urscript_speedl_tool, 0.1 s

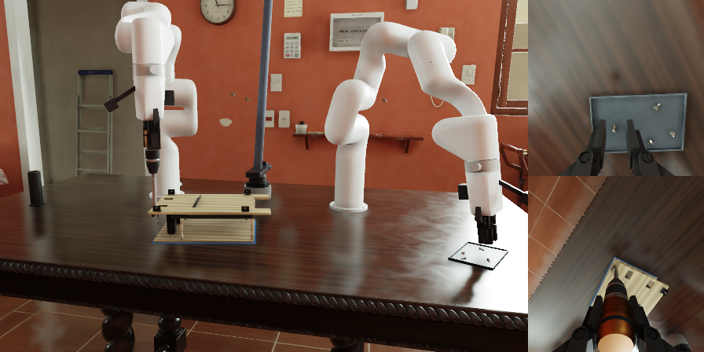R -277 118 1072, 0 100 -1, -45 1 89, 34. L 542 333 1006, 12 99 -12, -68 0 -73, 26. Camera 386, 0 19 98, 100 -1 0

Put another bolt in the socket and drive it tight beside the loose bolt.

speedl(in_tool([0.000, 0.000, 0.000, 0.00, 0.00, 0.00]), a=5) # right
rq_move(187) # right
speedl(in_tool([0.000, 0.000, 0.000, 0.00, 0.00, 0.00]), a=5) # left
rq_move(180) # left
